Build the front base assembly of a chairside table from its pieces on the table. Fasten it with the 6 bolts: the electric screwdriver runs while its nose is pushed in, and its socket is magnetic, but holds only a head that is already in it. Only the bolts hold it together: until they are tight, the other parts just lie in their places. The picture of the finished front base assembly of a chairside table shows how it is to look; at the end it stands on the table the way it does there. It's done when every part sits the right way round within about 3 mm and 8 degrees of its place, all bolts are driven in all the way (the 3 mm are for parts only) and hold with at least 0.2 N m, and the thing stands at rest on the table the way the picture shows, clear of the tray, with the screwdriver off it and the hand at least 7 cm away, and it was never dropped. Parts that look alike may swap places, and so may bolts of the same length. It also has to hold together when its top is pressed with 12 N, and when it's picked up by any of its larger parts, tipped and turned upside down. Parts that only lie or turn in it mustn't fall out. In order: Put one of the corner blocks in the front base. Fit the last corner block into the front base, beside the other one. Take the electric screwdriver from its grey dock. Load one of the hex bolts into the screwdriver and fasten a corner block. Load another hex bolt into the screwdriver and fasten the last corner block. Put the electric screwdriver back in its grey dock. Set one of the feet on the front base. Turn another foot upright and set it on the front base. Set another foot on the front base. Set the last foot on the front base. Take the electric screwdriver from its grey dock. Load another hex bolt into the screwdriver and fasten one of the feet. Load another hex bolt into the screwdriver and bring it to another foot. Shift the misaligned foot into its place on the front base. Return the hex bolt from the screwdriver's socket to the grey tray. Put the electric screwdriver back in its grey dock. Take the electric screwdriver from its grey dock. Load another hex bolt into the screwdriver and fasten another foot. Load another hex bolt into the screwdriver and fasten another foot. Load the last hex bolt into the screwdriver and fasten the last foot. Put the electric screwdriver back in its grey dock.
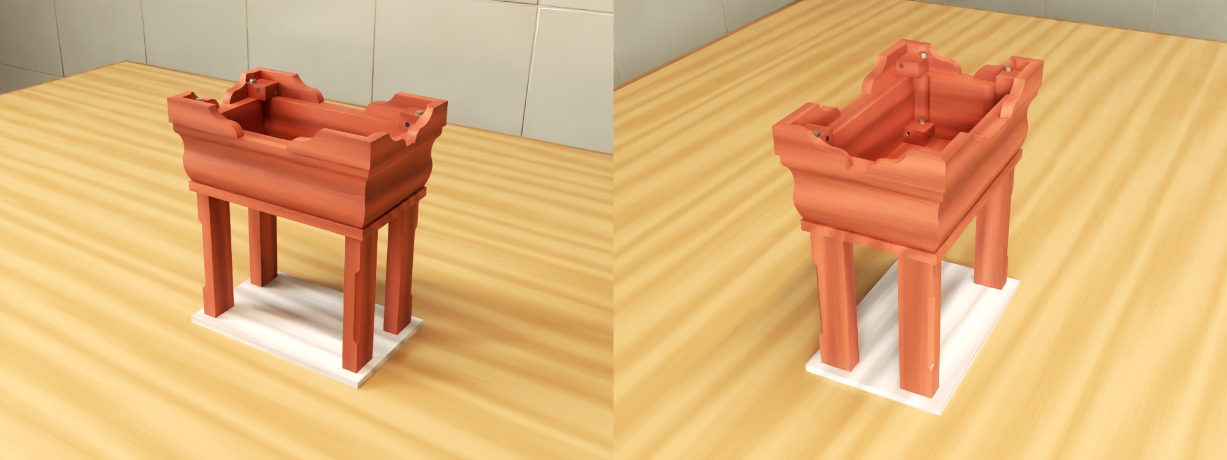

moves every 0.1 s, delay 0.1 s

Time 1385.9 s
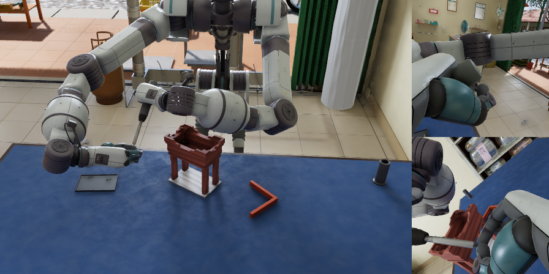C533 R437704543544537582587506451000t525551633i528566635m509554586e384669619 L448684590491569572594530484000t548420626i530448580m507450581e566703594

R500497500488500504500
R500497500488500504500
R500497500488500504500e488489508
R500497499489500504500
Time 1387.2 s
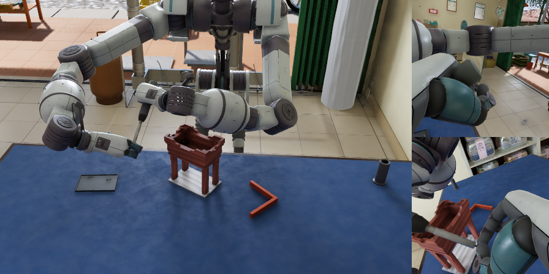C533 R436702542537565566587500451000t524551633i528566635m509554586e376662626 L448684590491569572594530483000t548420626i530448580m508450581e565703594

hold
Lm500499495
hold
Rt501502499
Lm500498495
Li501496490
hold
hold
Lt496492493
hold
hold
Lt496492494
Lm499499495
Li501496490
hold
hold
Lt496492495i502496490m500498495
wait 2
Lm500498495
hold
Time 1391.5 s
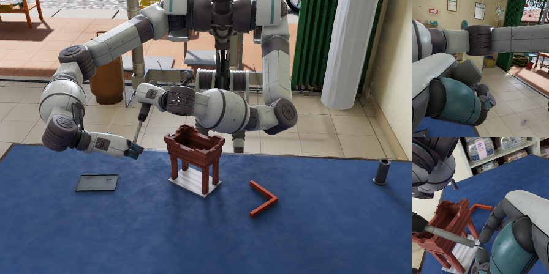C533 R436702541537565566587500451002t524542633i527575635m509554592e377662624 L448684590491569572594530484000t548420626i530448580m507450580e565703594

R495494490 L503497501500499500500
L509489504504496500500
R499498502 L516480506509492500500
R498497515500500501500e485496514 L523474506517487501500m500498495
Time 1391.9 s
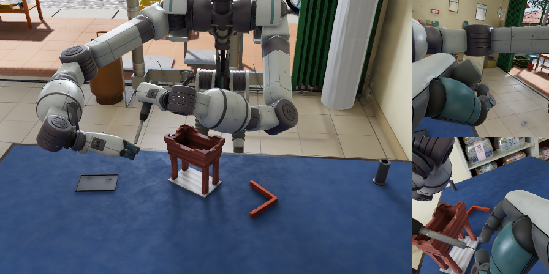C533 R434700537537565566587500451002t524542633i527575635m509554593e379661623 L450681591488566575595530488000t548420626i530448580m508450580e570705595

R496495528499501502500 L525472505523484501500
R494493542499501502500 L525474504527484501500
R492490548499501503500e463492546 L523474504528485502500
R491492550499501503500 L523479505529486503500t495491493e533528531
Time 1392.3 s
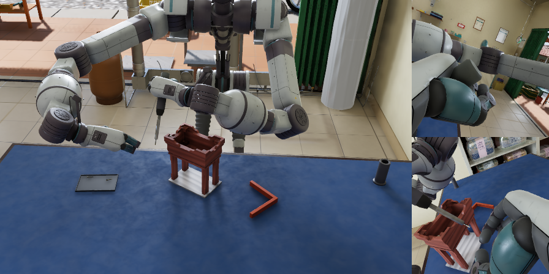C533 R433698550536567565587502450002t524542633i527575635m509554593e367659637 L459669594470539587594529519000t548420626i530448580m508450580e583716603

R492494546499501503500 L524479505529488504500
R493494540499501502500 L526477504530490505500
R494496534 L526478504529491505500
R494497527500501501500 L525479505524493505500
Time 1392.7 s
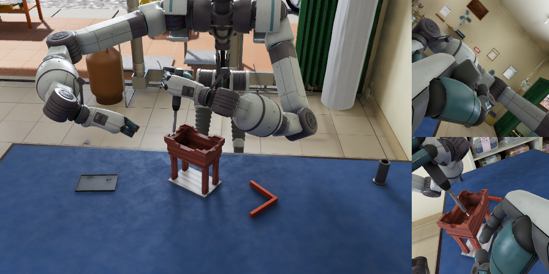C533 R429695568534569564586505449002t524542633i527575635m509554593e357656653 L468658596454500589587520545000t547420626i530448580m508450580e596727617

R495498520 L521484505518496504500m499498496
R497498510500500500500 L514497503510498502500
L507507501504500501500
R500501499 L503508499t496491493
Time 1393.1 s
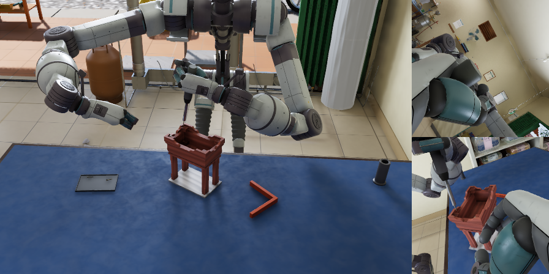C533 R428694574534570563585505448002t524542633i527575635m509554593e354655658 L475653597449479583583513554000t547420626i530448580m507450580e601731625

Li501496489
Lm500498496
hold
hold
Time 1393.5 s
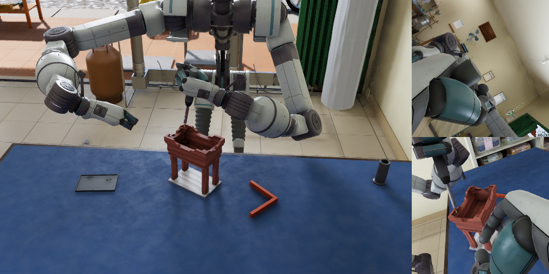C533 R428695574534570563585506448002t524542633i527575635m509554593e354655658 L475654597450478584583513554000t547420626i530448580m507450580e601732626

Lm501498496
hold
hold
hold
hold
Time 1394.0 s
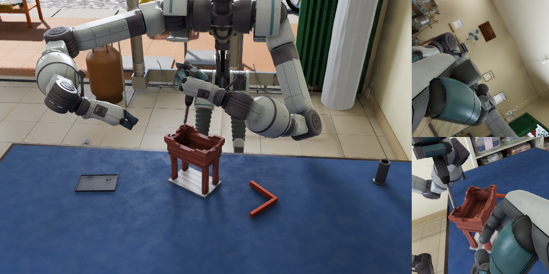C533 R428695574534570563585506448002t524542633i527575635m509554593e354655658 L475654597450478584584513553000t547420626i530448580m508450581e601732626

hold
Lm500498495
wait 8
Li501496490m499498496
hold
hold
hold
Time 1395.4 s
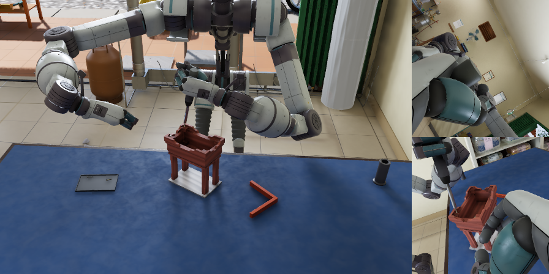C533 R428695574534570563585506448002t524542633i527575635m509554593e354655658 L475654597450478584584513553000t547420625i530448580m508450580e601732626

hold
Lm500499496
hold
hold
Lm501498495
hold
hold
Lt497491494
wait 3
Li501497490
hold
Lm500499496
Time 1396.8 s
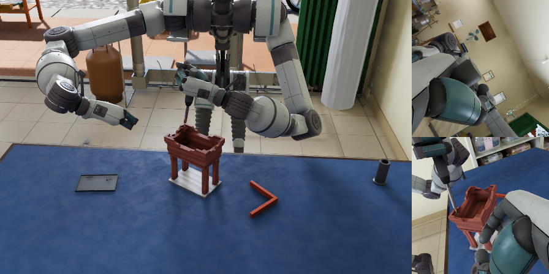C533 R428695574534570563585506448002t524542633i527575635m509554593e354655658 L475654597450478584584513553000t548420626i530448580m508450580e601732626

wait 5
Lm499498496
hold
Lt496492493
hold
hold
Lm500498496
hold
hold
Lm501498496
hold
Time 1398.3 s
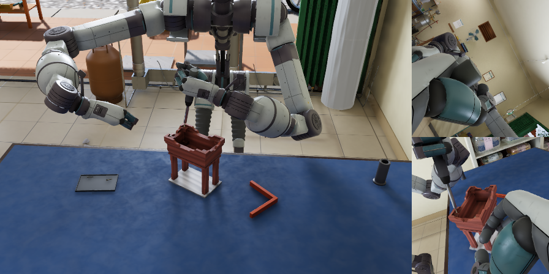C533 R428695574534570563585506448002t524542633i527575635m509554593e354655658 L475654597450478584584513553000t548420625i530448580m507450580e601732626

Li501496490
hold
hold
hold
hold
Lt496492495m500498495
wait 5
Lm499498496
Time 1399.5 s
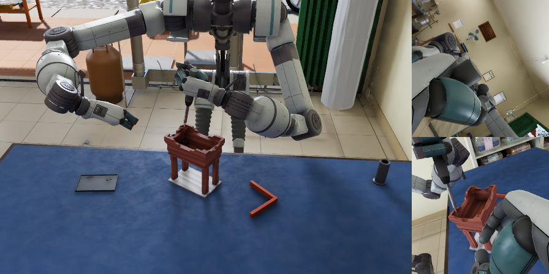C533 R428695574534570563585506448002t524542633i527575635m509554593e354655658 L475654597450478584584513553000t548420626i530448580m508450580e601732626

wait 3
Li502496490
Lm500498495
hold
hold
Lt496491494m501498496
hold
hold
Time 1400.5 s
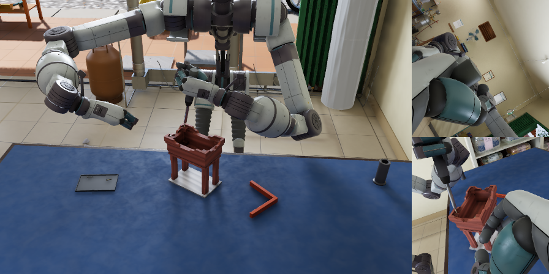C533 R428695574534570563585506448002t524542633i527575635m509554593e354655658 L475654597450478584584513553000t548420626i530448580m508450580e601732626

hold
Li501496490
Lm500498495
hold
hold
Lt496491493
Lm499498495
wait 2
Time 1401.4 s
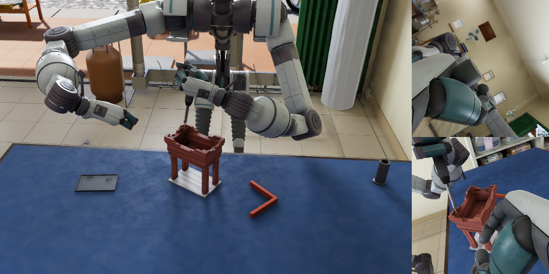C533 R428695574534570563585506448002t524542633i527575635m509554593e354655658 L475654597450478584584513553000t548420626i530448580m507450580e601732626

hold
hold
hold
Lm500498496
Li501496489
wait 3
Lm501498495
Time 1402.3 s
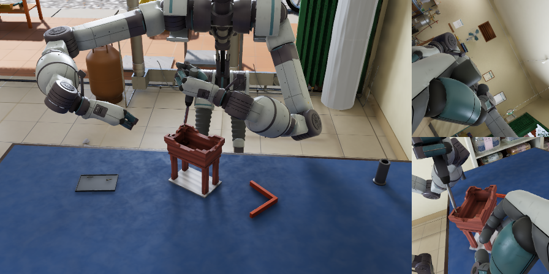C533 R428695574534570563585506448002t524542633i527575635m509554593e354655658 L475654597450478584584513553000t548420626i530448580m507450580e601732626

hold
hold
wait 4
Lm500498496
hold
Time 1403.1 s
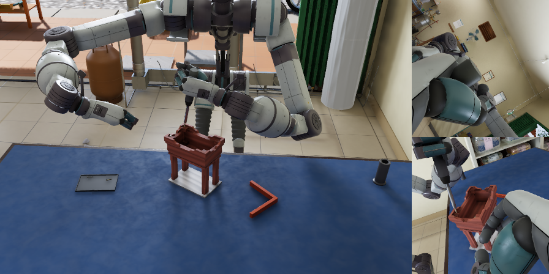C533 R428695574534570563585506448002t524542633i527575635m509554593e354655658 L475654597450478584584513553000t548420626i530448580m508450580e601732626

L498501503500500500500
L497502505500500501500
L497503505
L499503502499500501500m499499495
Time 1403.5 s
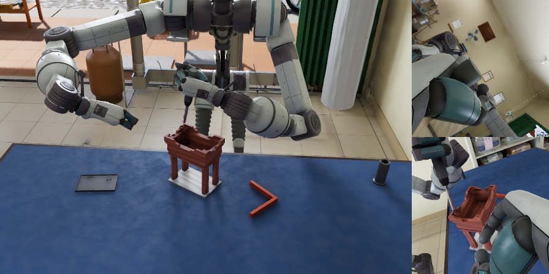C533 R428695574534570563585506448002t524542633i527575635m509554593e354655658 L475655598450477584583514553000t548420626i530448580m508450581e600733627

L500503500
L500503500
L499502501
L499502502m500498496
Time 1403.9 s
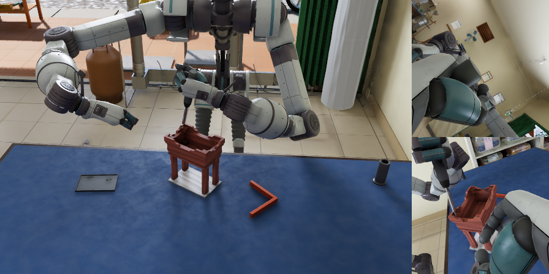C533 R428695574534570563585506448002t524542633i527575635m509554593e354655658 L474656598450477584583515553000t548420626i530448580m507450580e600734628

Li501496490
hold
hold
L500500499
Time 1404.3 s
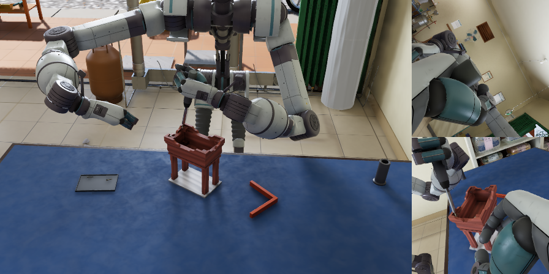C533 R428695574534570563585506448002t524542633i527575635m509554593e354655658 L474657598450477584583515553000t548420626i530448580m507450580e600734628

L501500499
Lm501498496
L501500500
L501499500t495491493
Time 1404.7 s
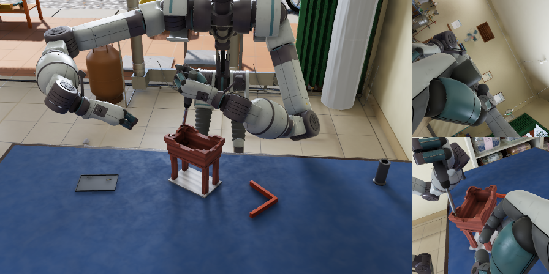C533 R428695574534570563585506448002t524542633i527575635m509554593e354655658 L475657598450477584583515553000t548420626i530448580m508450580e600734628

L501499499
L501499499
hold
L500500501
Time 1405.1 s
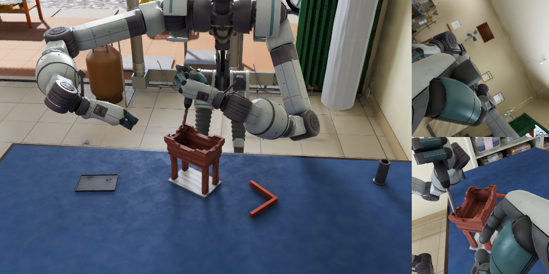C533 R428695574534570563585506448002t524542633i527575635m509554593e354655658 L475657598450477584583515553000t547420625i530448580m508450581e600734628

Lm500499496
hold
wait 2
Lm499498496
Lt496491493
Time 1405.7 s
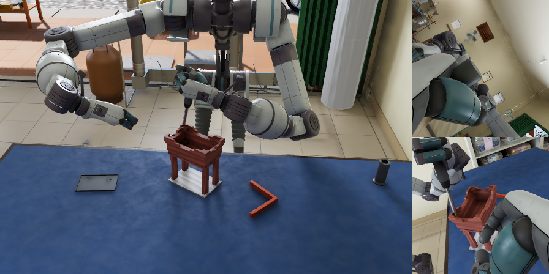C533 R428695574534570563585506448002t524542633i527575635m509554593e354655658 L475657598450477584583515553000t547420625i530448580m508450581e600734628

hold
hold
hold
L500500500m500499496
hold
hold
Lm501499495
hold
Lt496492494
Lm500498496
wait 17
Lt497492494
hold
hold
hold
hold
hold
Lt496492494
Lm499498496
hold
hold
hold
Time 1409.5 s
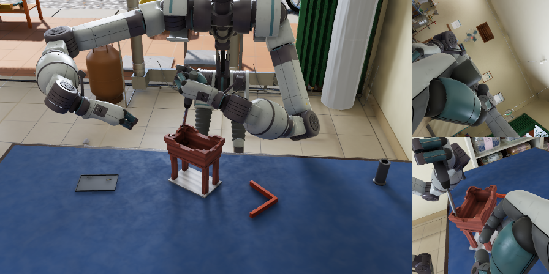C533 R428695574534570563585506448002t524542633i527575635m509554593e354655658 L475657598450477584583515553000t548420625i530448580m507450581e600735628

hold
Lm500499496
hold
Lm501499496
L499499501
L498500502499500498500
L496500503498500497500
L496500503497500497500e506492492
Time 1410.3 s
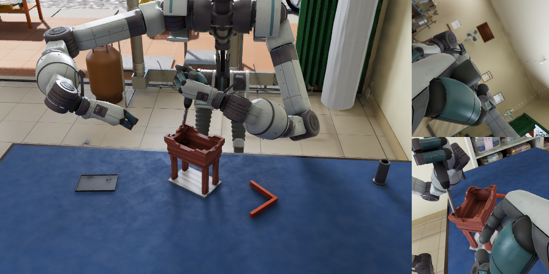C533 R428695574534570563585506448002t524542633i527575635m509554593e354655658 L474657598450478584583514553000t548420625i530448580m508450581e600734628

L495501503498500497500
L495501504498500497500
L495501504497500497500
L496500504497499497500
